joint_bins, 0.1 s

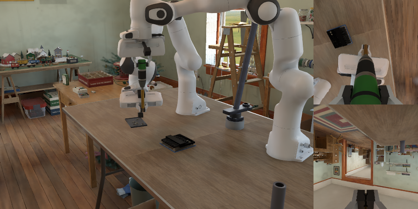R joints -14 20 42 130 118 35 -155, 561 -31 199, 35 85 -39, -93 38 -1, 3. L joints 25 13 13 91 -2 76 -67, 565 -17 409, 0 -1 -100, 97 -26 1, 35. Camera 1202 1146 635, -50 -82 -30, -85 52 -2

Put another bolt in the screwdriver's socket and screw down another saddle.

128 128 128 128 128 128 128 0 128 128 128 128 128 128 128 0
